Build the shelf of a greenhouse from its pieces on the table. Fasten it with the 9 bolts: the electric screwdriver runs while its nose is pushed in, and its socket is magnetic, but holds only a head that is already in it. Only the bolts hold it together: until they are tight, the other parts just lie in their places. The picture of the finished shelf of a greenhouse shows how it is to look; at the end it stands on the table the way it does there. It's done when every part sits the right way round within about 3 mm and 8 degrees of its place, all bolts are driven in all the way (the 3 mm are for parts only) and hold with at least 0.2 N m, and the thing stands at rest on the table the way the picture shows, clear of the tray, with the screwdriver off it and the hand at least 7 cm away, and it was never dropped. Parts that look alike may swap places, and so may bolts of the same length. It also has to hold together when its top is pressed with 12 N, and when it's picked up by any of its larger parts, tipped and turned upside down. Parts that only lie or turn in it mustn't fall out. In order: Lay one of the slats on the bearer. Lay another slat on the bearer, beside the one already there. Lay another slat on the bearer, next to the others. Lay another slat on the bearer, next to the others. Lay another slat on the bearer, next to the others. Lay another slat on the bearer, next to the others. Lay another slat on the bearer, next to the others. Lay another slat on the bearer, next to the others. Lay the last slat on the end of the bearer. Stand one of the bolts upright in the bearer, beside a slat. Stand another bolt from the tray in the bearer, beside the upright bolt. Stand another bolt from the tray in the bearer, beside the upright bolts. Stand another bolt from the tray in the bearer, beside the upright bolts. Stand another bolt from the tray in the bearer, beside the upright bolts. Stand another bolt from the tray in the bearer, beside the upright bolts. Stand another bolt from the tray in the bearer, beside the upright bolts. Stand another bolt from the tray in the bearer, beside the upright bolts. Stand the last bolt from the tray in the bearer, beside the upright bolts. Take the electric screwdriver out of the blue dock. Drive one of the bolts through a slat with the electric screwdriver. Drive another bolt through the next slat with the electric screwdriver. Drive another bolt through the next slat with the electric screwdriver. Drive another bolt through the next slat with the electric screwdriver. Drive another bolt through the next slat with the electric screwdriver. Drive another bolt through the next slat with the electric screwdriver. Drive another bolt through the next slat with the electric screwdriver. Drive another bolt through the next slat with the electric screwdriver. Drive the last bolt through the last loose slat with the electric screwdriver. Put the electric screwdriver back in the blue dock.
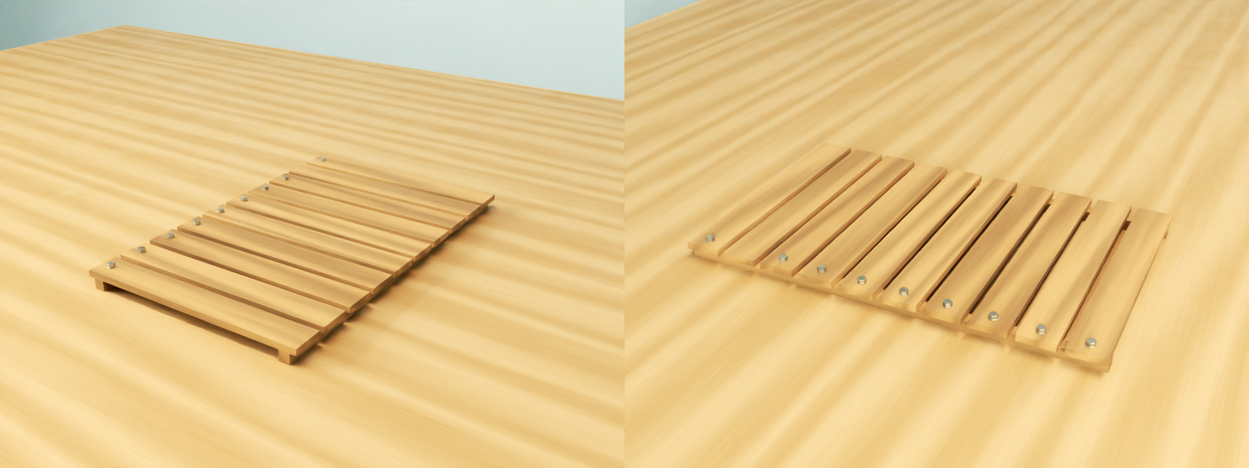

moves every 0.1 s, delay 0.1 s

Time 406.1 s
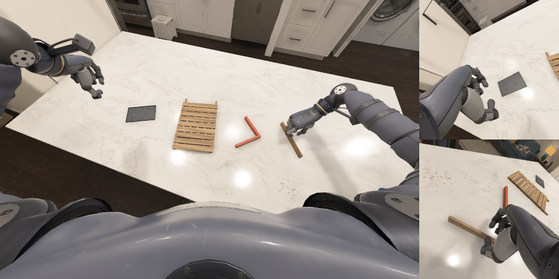C562 R596641328504599486403500477010t517529606i518565607m506544574r490540566l479539559e630576269 L415582336500600500524500403018t517476606i517430608m506456574r490460566l478461559e368570262

R500517500500499500500
R500513500t500502500i500499500
R498508499
R497503499t500504499i500497499m500500498r500501498l500500498
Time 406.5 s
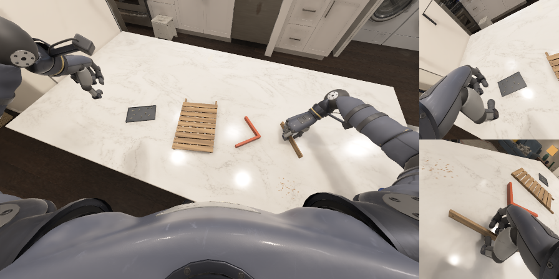C562 R595648328504599486403500476009t517531606i518564608m506544574r490540566l479539559e628579270 L415582336500600500524500403018t517476606i517430608m506456574r490460566l478461559e368570262

R496500499t500504498i500496498m500500497r500500497
R496500499m500500497r500500497l501500497
R496500499t500502499i500497499m500500497r500500497
R496500499t500502500i500498500
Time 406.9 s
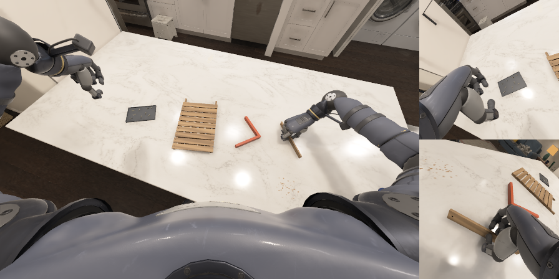C562 R594649327504599486403500476003t518534605i518561606m506544571r490540563l479539557e628579270 L415582336500600500524500403018t517476606i517430608m506456574r490460566l478461559e368570262

R497500499499500500500t500500501i500499500
R498501500497500500500t500497501i499502501m500500502r500500502l500500501
R498503500494500499500t500492502i499507502l500500503
R497504500492500498500t500494502i499503502m500500502l500500504
